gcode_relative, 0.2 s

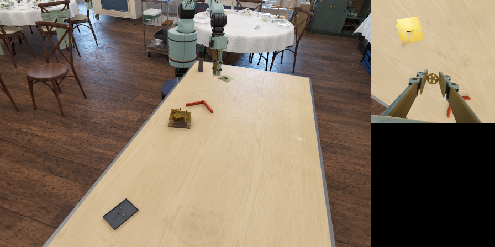R 157 -934 125, 1 -23 -97, 30 -93 22, 39. Base. Camera -239 -2537 867, 9 80 -59, 100 -10 2

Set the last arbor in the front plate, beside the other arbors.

G91 G1 X-0.1 Y0.3 Z15.5 A0.0 B0.0 C0.0 S29.1
